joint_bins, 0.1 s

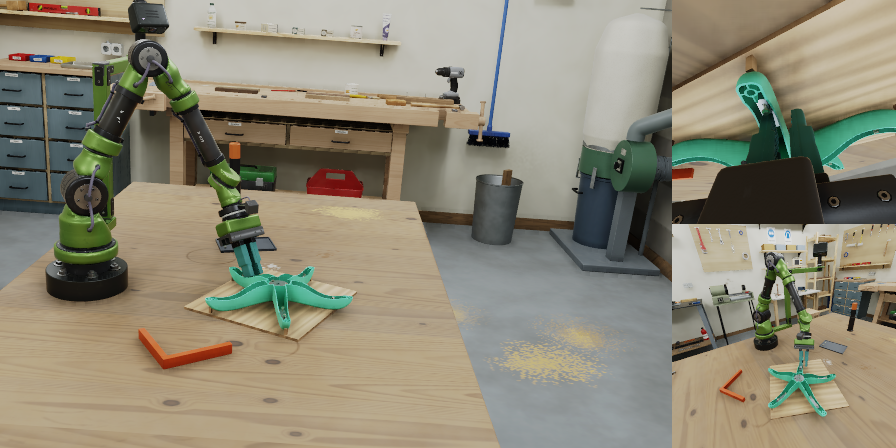R joints -29 21 -6 132 -71 33 -66, 356 49 43, 37 -33 -87, 67 74 0, 15. Camera 527 -1404 626, 1 95 -30, 100 2 7

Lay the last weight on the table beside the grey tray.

130 124 130 128 133 130 120 41
